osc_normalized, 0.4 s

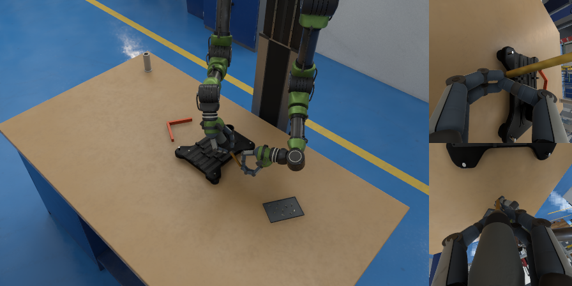R 460 161 213, -29 46 -84, -96 -12 27, 17, tips 0 -23 144, 12 14 146, -12 8 146. L 426 215 97, 50 -56 -66, -7 -79 61, 0, tips 0 4 129, 12 -4 131, -12 -4 131. Base. Camera 1298 857 1330, -52 -48 -71, -69 72 2

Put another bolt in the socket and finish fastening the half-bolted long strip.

[0.015, -0.030, 0.051, 0.000, 0.000, 0.000, 0.97, 0.000, 0.000, 0.000, 0.000, 0.000, 0.000, 0.000, 0.000, 0.000, 0.000, 0.000, 0.000, 0.000, 0.000, 0.000, 1.00, 0.000, 0.000, 0.000, 0.000, 0.000, 0.000, 0.000, -0.009, -0.002, 0.000, 0.000, 0.000]
